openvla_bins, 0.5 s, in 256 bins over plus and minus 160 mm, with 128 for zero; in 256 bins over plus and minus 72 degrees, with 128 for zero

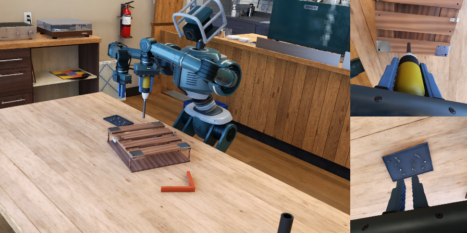R -286 -116 2041, -9 93 36, 66 32 -68, 13. L -137 -126 1777, -9 93 36, -93 5 -36, 35. Base. Camera 803, 8 -93 -36

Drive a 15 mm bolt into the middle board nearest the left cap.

133 149 134 120 204 157 21 128 128 128 128 128 128 0 128 128 128
